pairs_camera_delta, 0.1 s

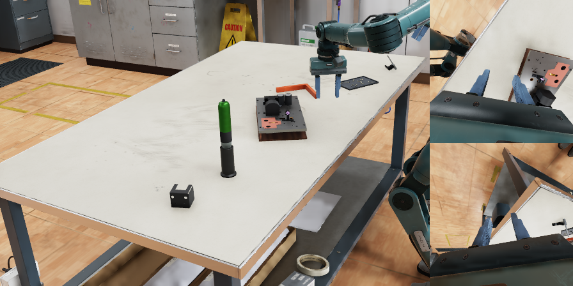R 944 -496 2591, -42 84 36, 7 42 -91, 41. L 369 -161 1814, 7 90 42, -100 5 7, 50. Base. Camera 776, -7 -90 -42

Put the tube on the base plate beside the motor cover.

R: position x=+0 y=+0 z=+0 | L: position x=+0 y=+0 z=+0 | base forward=+1 left=+27 turn_left=-0.1
